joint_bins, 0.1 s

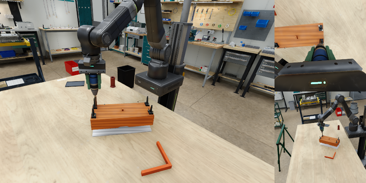R joints -9 40 84 0 56 -47, 575 19 247, 0 0 -100, 83 -55 0, 37. Torso joints 533. Base. Camera 857 570 552, -64 -61 -48, -71 70 7

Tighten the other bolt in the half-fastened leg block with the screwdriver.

128 128 128 128 128 128 61 128 128 128 128
